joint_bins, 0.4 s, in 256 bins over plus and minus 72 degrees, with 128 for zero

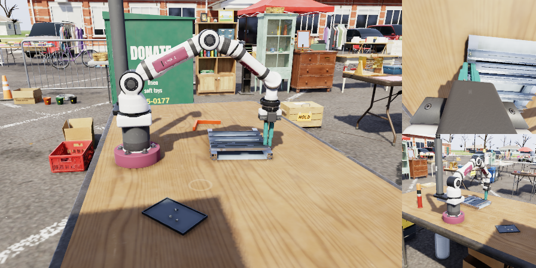R joints 3 57 71 -17 62 79, 505 -30 41, -1 0 -100, -99 15 1, 6. Camera 49 -1078 455, 17 93 -32, 98 -18 0

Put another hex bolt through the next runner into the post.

128 128 128 128 128 128 67
